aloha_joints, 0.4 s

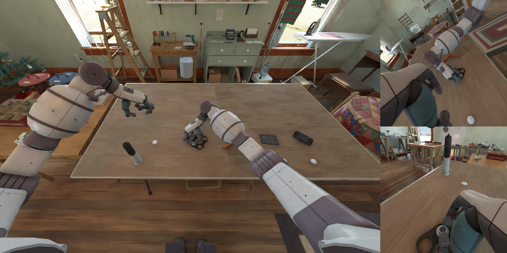R joints 57 16 -45 67 79 -95 -55, 622 -20 769, -43 -9 -90, -12 99 -4, 9, tips 24 36 133, 27 75 135, 9 56 79. L joints 51 48 -24 107 84 -88 -38, 627 253 1029, 0 1 -100, -26 97 1, 26, tips 24 -26 133, 25 -90 135, 9 -54 93. Torso joints 523. Base. Head 0 50. Camera 160 0 1493, 64 0 -77, 0 -100 0
[0.895, 0.830, -0.411, 1.869, 1.472, -1.528, -0.667, 0.22, 0.024, -0.026, 0.133, 0.025, -0.090, 0.135, 0.009, -0.054, 0.093, 0.992, 0.283, -0.783, 1.166, 1.383, -1.658, -0.961, 0.08, 0.024, 0.036, 0.133, 0.027, 0.075, 0.135, 0.009, 0.056, 0.079, 0.523, 0.000, 0.000, 0.000, 0.000, 0.874]

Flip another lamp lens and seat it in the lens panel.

[0.894, 0.830, -0.411, 1.869, 1.472, -1.527, -0.667, 0.22, 0.024, -0.026, 0.134, 0.025, -0.090, 0.135, 0.009, -0.054, 0.093, 0.992, 0.283, -0.783, 1.167, 1.383, -1.658, -0.960, 0.14, 0.024, 0.032, 0.133, 0.026, 0.084, 0.135, 0.009, 0.054, 0.092, 0.523, 0.000, 0.000, 0.000, 0.002, 0.876]
